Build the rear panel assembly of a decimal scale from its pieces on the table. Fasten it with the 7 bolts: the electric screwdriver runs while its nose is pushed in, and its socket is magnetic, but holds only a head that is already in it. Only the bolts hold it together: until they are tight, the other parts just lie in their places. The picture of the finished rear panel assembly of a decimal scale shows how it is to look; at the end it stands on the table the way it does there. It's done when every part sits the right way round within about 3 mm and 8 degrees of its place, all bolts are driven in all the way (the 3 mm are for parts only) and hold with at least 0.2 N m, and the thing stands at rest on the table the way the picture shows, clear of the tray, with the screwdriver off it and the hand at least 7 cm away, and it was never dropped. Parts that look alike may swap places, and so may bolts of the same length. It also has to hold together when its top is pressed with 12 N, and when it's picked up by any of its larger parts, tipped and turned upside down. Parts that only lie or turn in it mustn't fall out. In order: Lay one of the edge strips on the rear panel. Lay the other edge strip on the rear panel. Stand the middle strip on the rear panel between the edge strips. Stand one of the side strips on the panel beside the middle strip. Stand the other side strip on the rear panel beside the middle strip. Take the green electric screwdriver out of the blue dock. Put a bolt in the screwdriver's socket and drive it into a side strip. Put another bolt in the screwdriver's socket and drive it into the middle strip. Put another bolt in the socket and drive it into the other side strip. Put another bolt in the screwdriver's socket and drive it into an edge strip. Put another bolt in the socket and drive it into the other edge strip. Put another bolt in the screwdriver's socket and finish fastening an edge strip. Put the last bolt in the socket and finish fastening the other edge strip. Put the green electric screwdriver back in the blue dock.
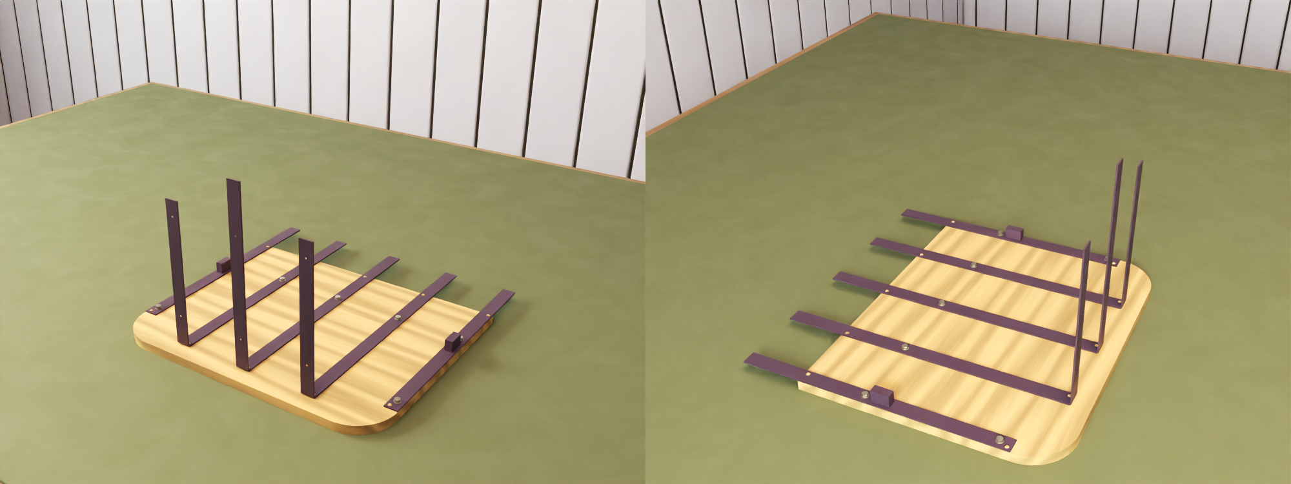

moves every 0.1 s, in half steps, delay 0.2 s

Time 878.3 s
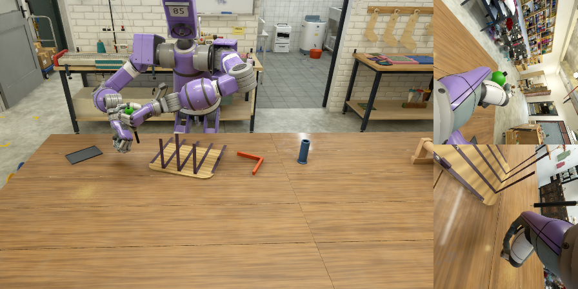C530 R398675530465589471585517450000t518540606i520550608m507544564r490543557e358641616 L410614511402488512516464592000t535435602i520461566m505462566r491464560e530590535

R515508505512528478500 L511528581477520500500
R517504509510528476500 L512532572477520502500m500492493
R520502512510528476500 L512536570477520502500
R520506514509528478500 L513540565476518504500
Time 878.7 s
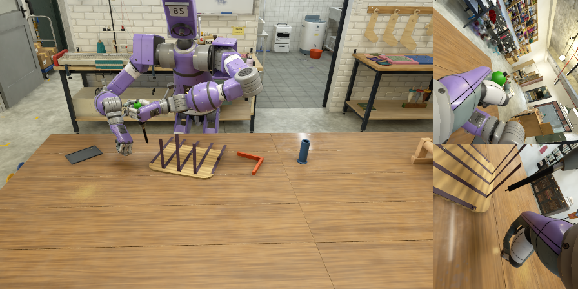C530 R402678530477596484576508435000t518540606i520550608m507544564r490543557e362645616 L413618531404492528529478593000t535435602i520461566m505462566r491464560e535595536

R518510513510528479500 L512548561476518504500
R517526512509526480500 L510562554479516504500i502492491m501492493
R515542510507522485500 L508574543483514503500
R510548510504514490500 L505570528487510501500
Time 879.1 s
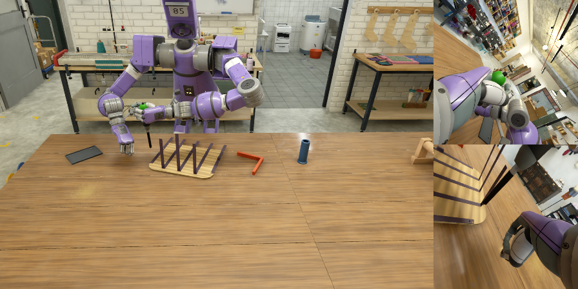C530 R406679533492600495561501421000t518540606i520550608m507544564r490543557e365649618 L416627545409496542542496591000t535435602i520461566m505462566r491464560e538607539

R504540504503506494500 L504552516i501492491r498491494e494532508
R501526501501502499500 L501530507
hold
hold
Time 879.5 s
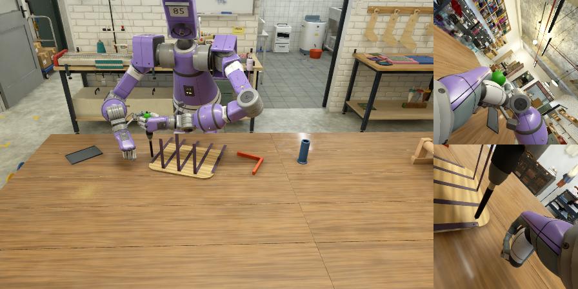C530 R409688535500600500552500415000t518540606i520550608m507544564r490543557e368652623 L418641552412498548548504588000t535435602i521461566m506462566r490465560e539619542

R500500500 L500500500499500499500m499492494
Lr499491493
Li500492491
hold
Lr500491493
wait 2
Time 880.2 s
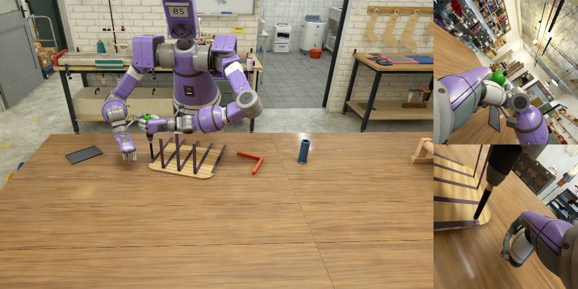C530 R409690535500600500552500414000t518540606i520550608m507544564r490543557e369653623 L418643553412498548548505588000t535435602i520461566m505462566r491464560e538620542

hold
hold
Li501492491
Lm501493493
hold
hold
hold
Lr499491494
hold
hold
hold
Lm499492493
hold
hold
hold
hold
Lm500492494
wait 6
L499504499
L496506499i502492491m501493493
L494506500r498492493
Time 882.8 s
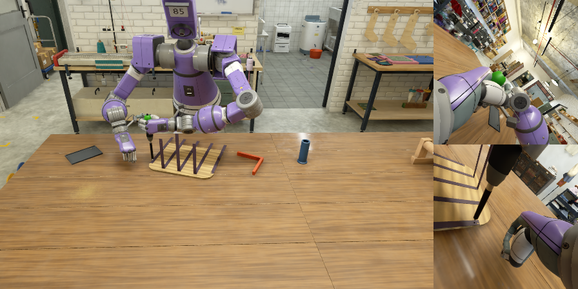C530 R409690535500600500552500414000t518540606i520550608m507544564r490543557e369653623 L418643553412498548548505588000t535435602i520461566m505462566r490464560e538620542

hold
L499502499
Li501492491
L500500500r499491494
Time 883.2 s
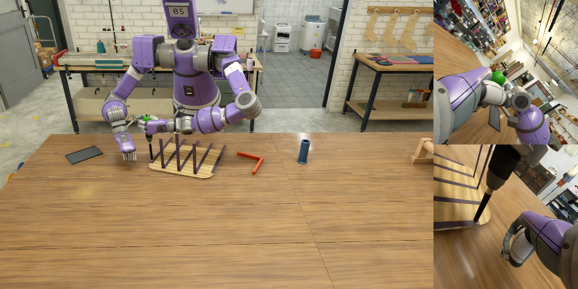C530 R409690535500600500552500414000t518540606i520550608m507544564r490543557e369653623 L417644553412498548548505588000t535435602i521461566m506462566r490465560e537621542

Lm500492494
Li500492491
hold
Lm499492493r500491494
hold
L500500500497500500500
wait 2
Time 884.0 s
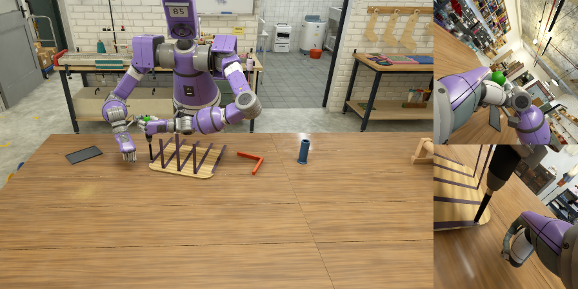C530 R409690535500600500552500414000t518540606i520550608m507544564r490543557e369653623 L417644553412498548548505588000t535435602i520461566m505462566r490464560e537621542

hold
hold
hold
Li501492491
hold
Lm501493493r499492493
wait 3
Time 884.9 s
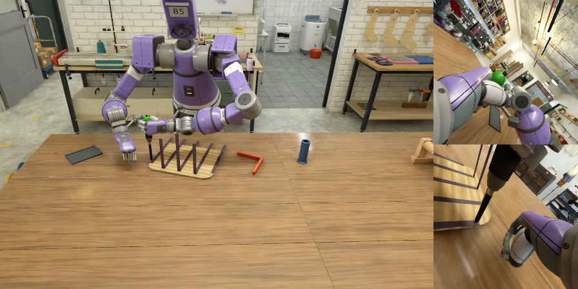C530 R409690535500600500552500414000t518540606i520550608m507544564r490543557e369653623 L417644553412498548548506588000t535435602i520461566m506462566r490464560e537621542

hold
hold
Lm500492494
Lr499491494
hold
hold
Lm499492493
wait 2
L503498503
L504498504
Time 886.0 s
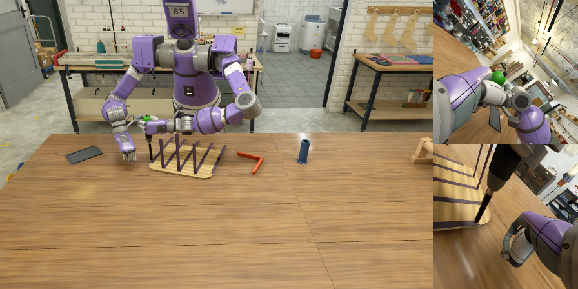C530 R409690535500600500552500414000t518540606i520550608m507544564r490543557e369653623 L417644553412498548548506588000t535435602i520461566m505462566r490464560e537621542

hold
L501500501
hold
hold
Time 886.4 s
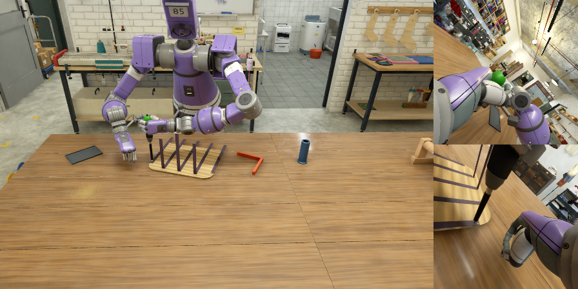C530 R409690535500600500552500414000t518540606i520550608m507544564r490543557e369653623 L417644553412498548548506588000t535435602i520461566m505462566r490464560e537621543

Lm500492493
hold
hold
Lm501492493
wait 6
Lm500492493
hold
Li502492491
Lm499492493
hold
Li501492491
hold
hold
hold
hold
Li500492491
hold
L500502500
L500504500m500492494
L500504500
L500504500
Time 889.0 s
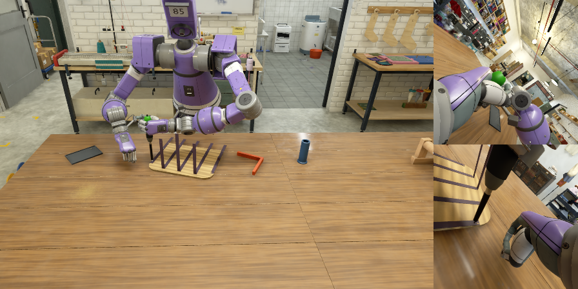C530 R409690535500600500552500414000t518540606i520550608m507544564r490543557e369653623 L417644553412498548548506588000t535435602i520461566m505462566r490464560e537621543

L500504500i501492491
L500504500m501493493
hold
hold
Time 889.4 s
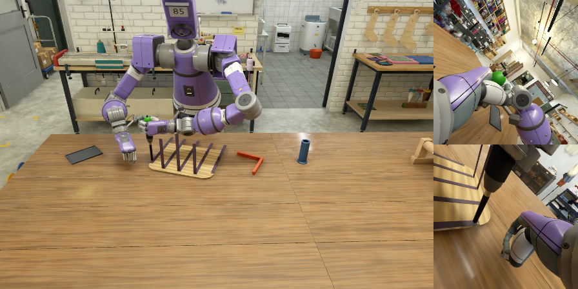C530 R409690535500600500552500414000t518540606i520550608m507544564r490543557e369653623 L417645553412498548548506587000t535435602i520461566m505462566r490464560e537622543

hold
Lr499491493
hold
hold
L500500500501500499500
Lm500492494
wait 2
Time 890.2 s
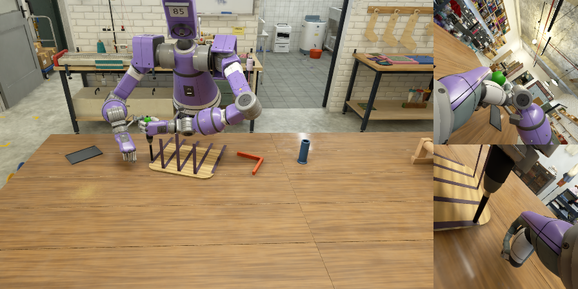C530 R409690535500600500552500414000t518540606i520550608m507544564r490543557e369653623 L417645553412498548548505587000t535435602i520461566m506462566r490464560e537622543

hold
Lm499492493
hold
hold
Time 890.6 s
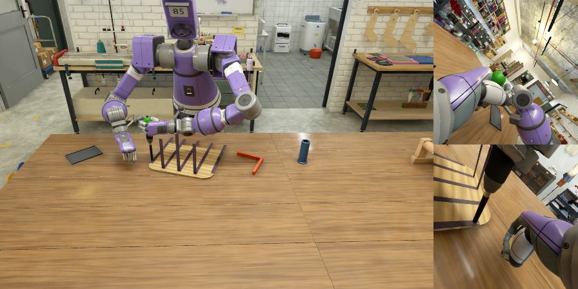C530 R409690535500600500552500414000t518540606i520550608m507544564r490543557e369653623 L417646553413499548548505587000t535435602i520461566m506462566r490464560e537622543

hold
Lr500491493
L499500499
L499504499
L500506497
L501506499m500492493
L500506500
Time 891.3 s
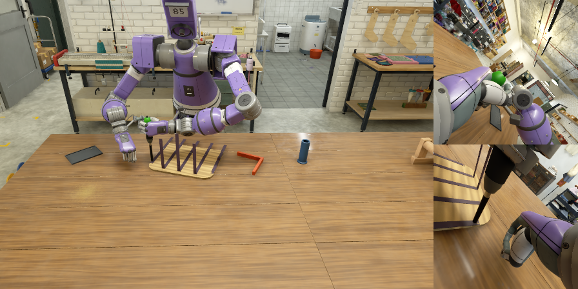C530 R409690535500600500552500414000t518540606i520550608m507544564r490543557e369653623 L417646553413498548548505587000t535435602i520461566m505462566r491464560e537622543

L500508500
L500510500
Li501492491m500492494r499491494
hold
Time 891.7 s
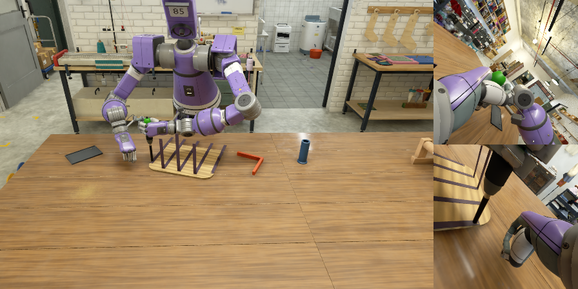C530 R409690535500600500552500414000t518540606i520550608m507544564r490543557e369653623 L417647553412499548548505587000t535435602i520461566m505462566r491464560e537622543

hold
L501508499
Lr498491493
hold
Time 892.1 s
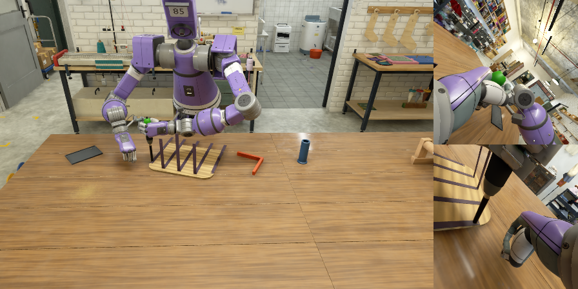C530 R409690535500600500552500414000t518540606i520550608m507544564r490543557e369653623 L417647553412499548548505587000t535435602i520461566m505462566r491464560e537622543

L501508501
hold
Lm500493493
L501508499
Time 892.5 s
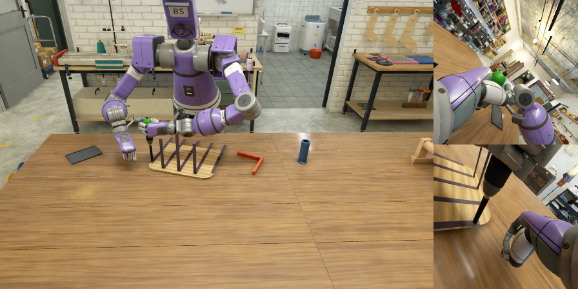C530 R409690535500600500552500414000t518540606i520550608m507544564r490543557e369653623 L417647553412499548548505588000t535435602i520461566m505462566r490464560e537622543

hold
hold
L500508500
L500510500r500491494
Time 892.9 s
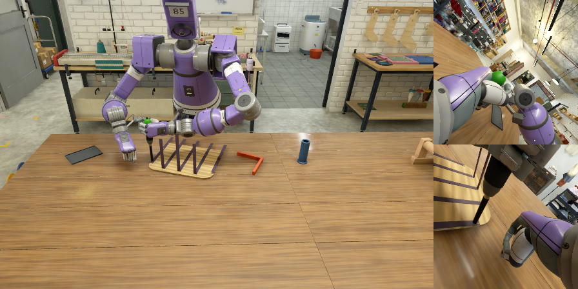C530 R409690535500600500552500414000t518540606i520550608m507544564r490543557e369653623 L417647553412499548548505587000t535435602i520461566m506462566r490464560e537622543

hold
hold
hold
hold
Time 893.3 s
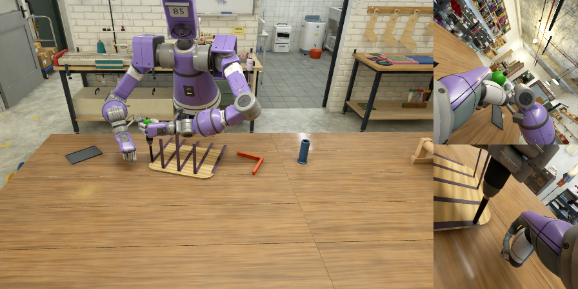C530 R409690535500600500552500414000t518540606i520550608m507544564r490543557e369653623 L417648553412500548548505587000t535435602i520461566m506462566r491464560e537623543

L501510499
hold
hold
Lr498491493
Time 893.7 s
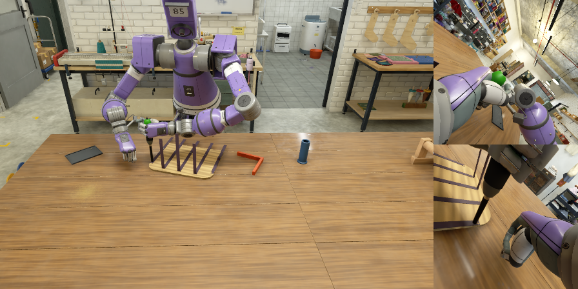C530 R409690535500600500552500414000t518540606i520550608m507544564r490543557e369653623 L417648553412500548548505587000t535435602i520461566m506462566r491464560e537623543

L500510500
hold
hold
hold
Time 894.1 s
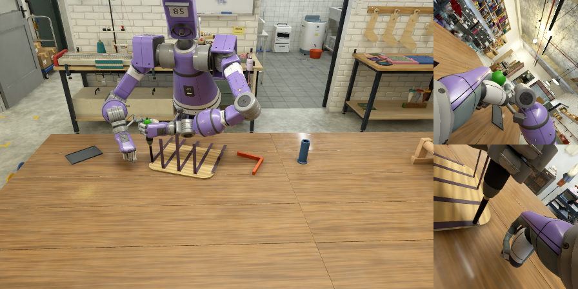C530 R409690535500600500552500414000t518540606i520550608m507544564r490543557e369653623 L417648553412500548548505588000t535435602i520461566m506462566r490465560e536623543

hold
hold
L503508500
Lr499491494
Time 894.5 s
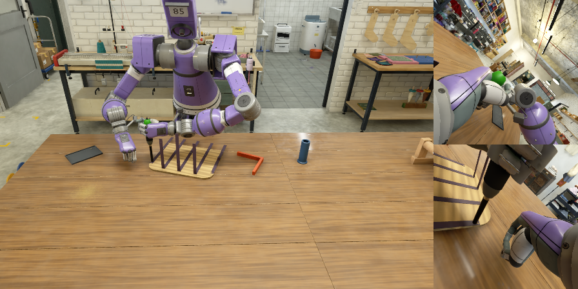C530 R409690535500600500552500414000t518540606i520550608m507544564r490543557e369653623 L417648553412500548548505588000t535435602i520461566m506462566r490465560e536623543

hold
hold
hold
hold
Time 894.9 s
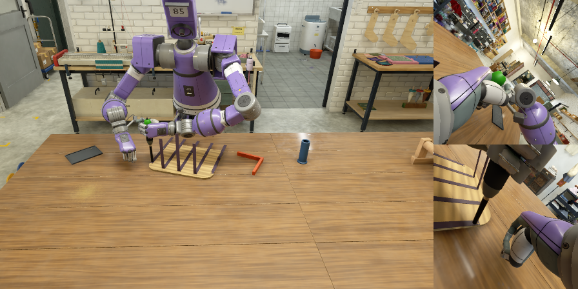C530 R409690535500600500552500414000t518540606i520550608m507544564r490543557e369653623 L417648553412500548548505588000t535435602i520461566m506462566r490464560e537623543

hold
hold
hold
hold
Lr500491493
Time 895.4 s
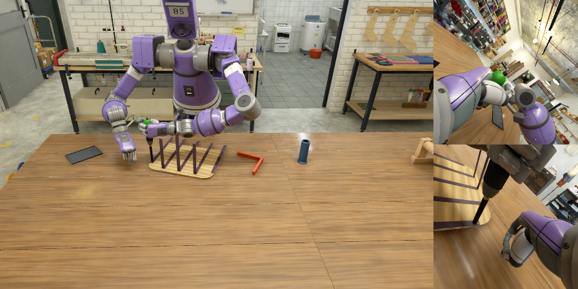C530 R409690535500600500552500414000t518540606i520550608m507544564r490543557e369653623 L417648553412500548548505587000t535435602i520461566m506462566r490464560e537623543

hold
hold
hold
hold
hold
hold
Lr499492493
hold
hold
Li500492491r498491493
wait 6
Lr500491494
hold
Li501492491
hold
hold
Lm499492494
hold
hold
hold
hold
Lr499492493
hold
Lm500493493
hold
hold
hold
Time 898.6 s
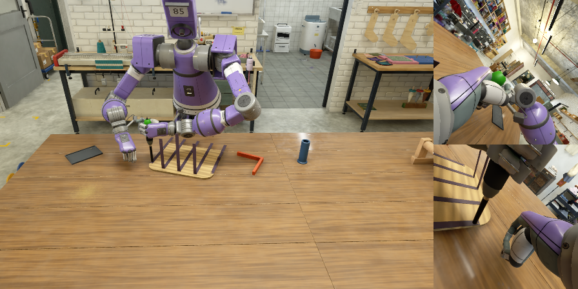C530 R409690535500600500552500414000t518540606i520550608m507544564r490543557e369653623 L417648553412500548548505587000t535435602i520461566m505462566r490464560e537623543

hold
Lr498491493
hold
hold
hold
hold
Lm500492494r499491494
hold
hold
Lr500491493
hold
Lm500493493
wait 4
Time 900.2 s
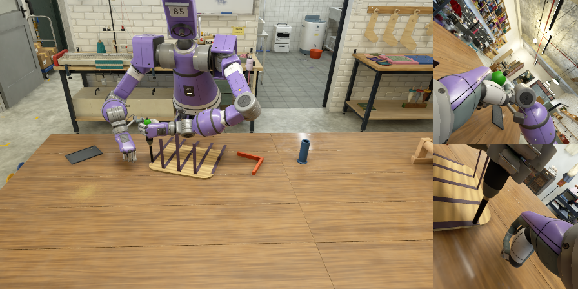C530 R409690535500600500552500414000t518540606i520550608m507544564r490543557e369653623 L417648553412500548548505587000t535435602i520461566m506462566r491464560e537623543

hold
hold
Li501493490
hold
hold
Lr498491494
hold
hold
Li501492491
hold
hold
Lr499491493
hold
hold
Lr500491494
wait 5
Li500492491
hold
Lr499491493
hold
R500498500 L501500499
R501486499 L500460500r498491494e504478493
R501472499 L500422500
R500460500 L500416500
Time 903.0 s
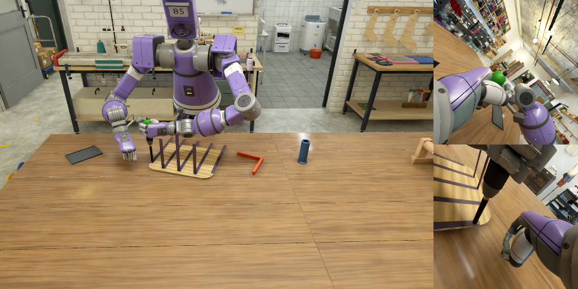C530 R409689535500600500552500414000t518540606i520550608m507544564r490543557e369653623 L417648553412500548548505587000t535435602i520461566m506462566r491464560e537623543

R500456500 L501440501i501492491
R500462500 L500470500m500492494
R500474500 L500490500r500491493
R500486500
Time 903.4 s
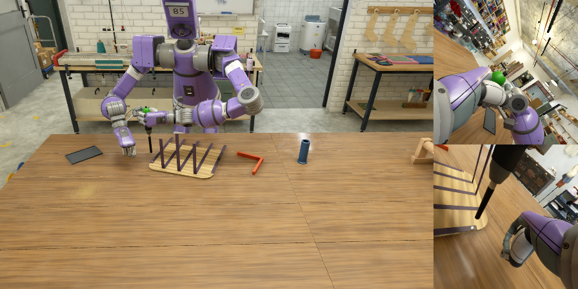C530 R409682535500600500552500414000t518540606i520550608m507544564r490543557e367651621 L417633553412499548548505588000t535435602i520461566m505462566r490464560e539615541

R500496500
hold
hold
hold
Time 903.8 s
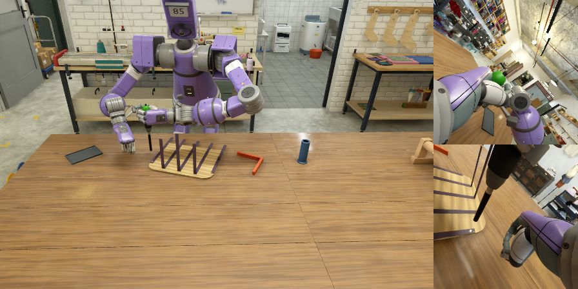C530 R409678535500600500552500414000t518540606i520550608m507544564r490543557e366650619 L417632553412498548548505588000t535435602i520461566m505462566r490464560e539614541

hold
hold
hold
hold
hold
hold
Lm500493493
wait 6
Li502492492
hold
hold
hold
hold
Li500492491
hold
hold
Lm500492494
hold
hold
hold
Lr498491494
hold
hold
hold
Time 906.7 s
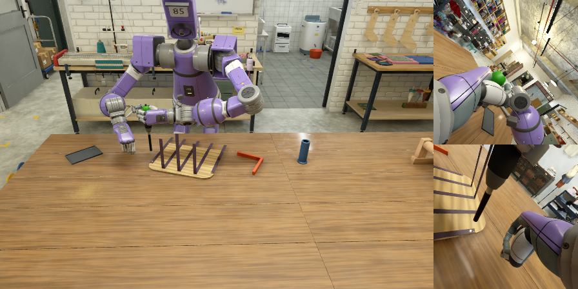C530 R409678535500600500552500414000t518540606i520550608m507544564r490543557e366650619 L417632553412498548548505588000t535435602i520461566m506462566r490464560e539614541

hold
Lr500491493
hold
Lm500493493
hold
hold
Li501492491
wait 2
Re476476498
Re451450492
Re444436488
Re451438486
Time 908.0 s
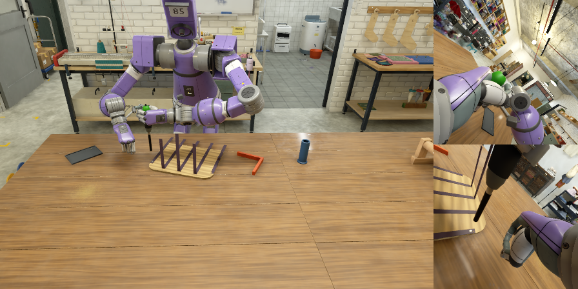C530 R409678535500600500552500414000t518540606i520550608m507544564r490543557e365649619 L417632553412498548548505588000t535435602i520461566m506462566r490464560e539614541

R500498500e455436485
Re463442485
Re471444484
Re473446484
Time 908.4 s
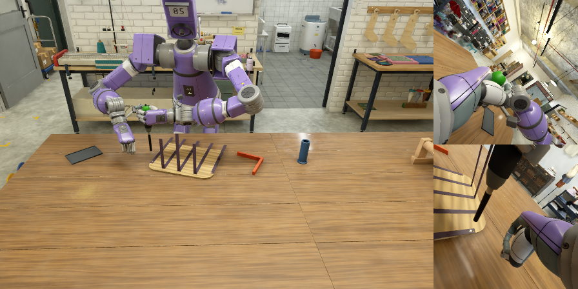C530 R409678535499600500552500414000t518540606i520550608m507544564r490543557e354635616 L417632553412498548548505588000t535435602i520461566m506462566r490464560e539614541

Re478450483
Re482454484
Re485456484
Re488460484
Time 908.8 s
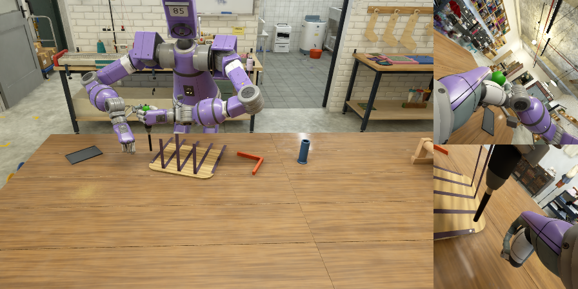C530 R409678535499600500552500414000t518540606i520550608m507544564r490543557e348624612 L417632553412498548548505588000t535435602i520461566m506462566r490464560e539614541

hold
R500500500
hold
hold
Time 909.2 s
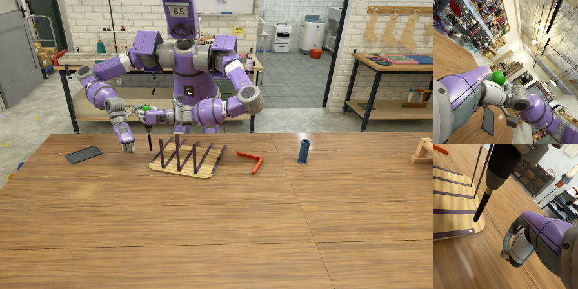C530 R409678535500600500552500414000t518540606i520550608m507544564r490543557e346617609 L417632553412498548548505588000t535435602i520461566m506462566r490464560e539614541

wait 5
R499498499500498500500t500503498i500498497m500500501
R496496496500490503500t500499499i499503499m500499505r500498504
R490494493497482506500t500494502i499509500m500499509r500497507
R487492493497474508500t500492503i499510501r500500507
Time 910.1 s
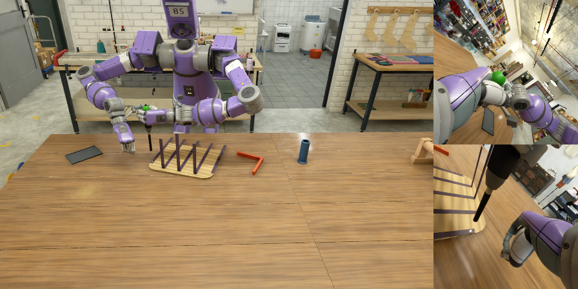C530 R409678535500600500553500415000t517540606i519551608m507544564r490543557e346617609 L417632553412498548548505588000t535435602i520461566m506462566r490464560e539614541

R485490493497468511500t500494501m499500505r500499505e496480490
R480488491497466511500
R479490493498466510500t500499499
R477492497498464510500m500500501r500500501
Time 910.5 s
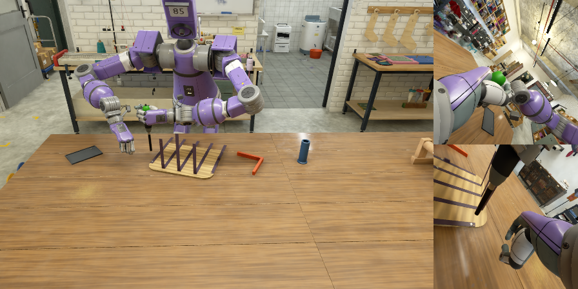C530 R406676533493600497569502428004t517533607i518561608m506543573r490541565e346614608 L417632553412498548548505588000t535435602i520461566m506462566r490464560e539614541

R477490497497462508500
R477492500497462508500
R476492501498462507500 Lm499492494
R473494504498462507500
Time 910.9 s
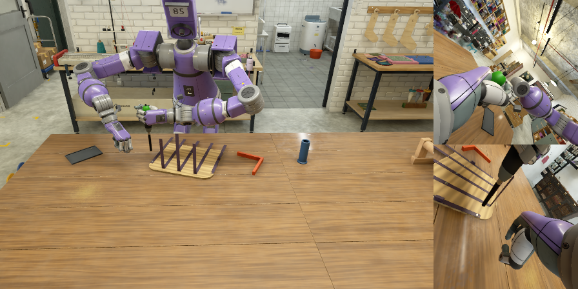C530 R401674532488599492585506448005t517532607i518561608m506543574r490540566e345611606 L417632553412498548548505588000t535435602i520461566m506462566r490464560e539614541

R473494507500464506500
R472494508500464506500
R470494509499462504500
R470494512500462503500
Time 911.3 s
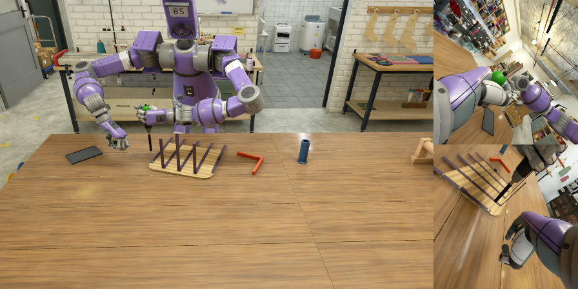C530 R395673533486598488596510473005t517532607i518561608m506543574r490540566e345610606 L417632553412498548548505588000t535435602i520461566m505462566r490464560e539614541

R469496516501462501500 Lm500493493
R467496518501462501500
R464496521501462501500
R466498522503462500500 Lm501492493
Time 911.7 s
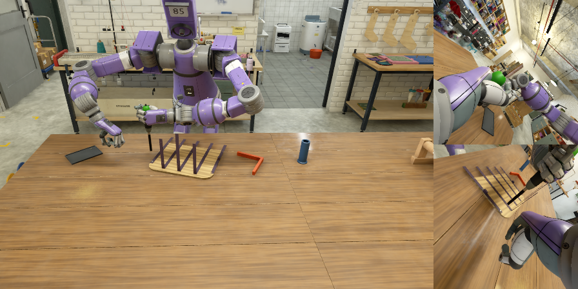C530 R389672536488598484599512501005t517532607i518561608m506543574r490540566e345609607 L417632553412498548548505588000t535435602i520461566m505462566r490464560e539614541

R466500525504462499500
R464504526504462499500e500492497
R461506526506464500500
R461510529506464500500
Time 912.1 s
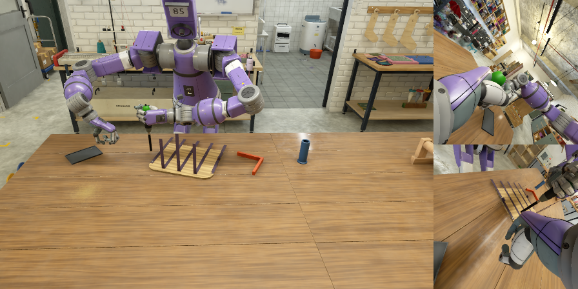C530 R381671541494598483595511529005t517532607i518561608m506543574r490540566e344609607 L417632553412498548548505588000t535435602i520461566m506462566r490464560e539614541

R463514530507464499500
R458516535508462500500
R458522537510462499500
R458528540511464497500 Lm499492494
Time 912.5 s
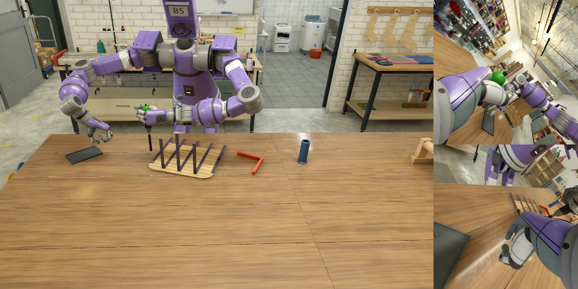C530 R373674547499599486584509554005t517532607i518561608m506543574r490540566e344608607 L417632553412498548548505588000t535435602i520461566m506462566r490464560e539614541

R458532540513466499500
R457536542514466500500
R455542543516466499500 Li501493490
R458544543516470499500
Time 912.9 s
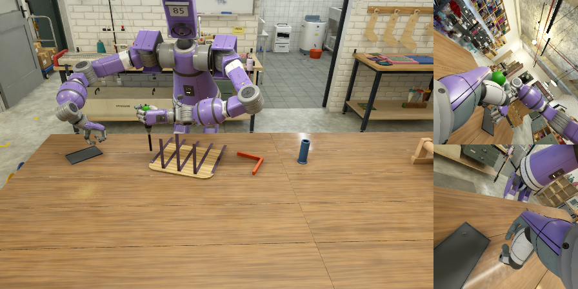C530 R364680556503600494566502575005t517532607i518561608m506543574r490540566e345610606 L417632553412498548548505588000t535435602i520461566m505462566r490464560e539614541

R465540536513476499500
R473534529510482502500 Lm500493493
R484522518507488502500
R494508508
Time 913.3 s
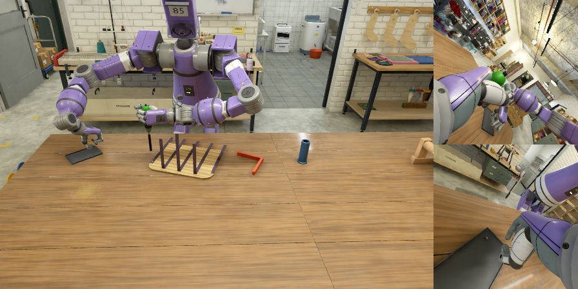C530 R356689565505600506550493586005t517532607i518561608m506543574r490540566e347613604 L417632553412498548548505588000t535435602i520461566m505462566r490464560e539614541

Li501492491
hold
hold
Lr498491494
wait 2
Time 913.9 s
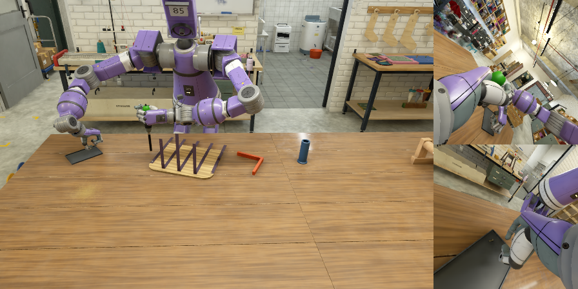C530 R355690567504600508547491588005t517532607i518561608m506543574r490540566e347615604 L417632553412498548548505588000t535435602i520461566m505462566r490464560e539614541

hold
Lr500491493
Lm501492494
hold
hold
Lr499491494
hold
hold
Lm499492494
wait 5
Li500492492m500493493
hold
hold
hold
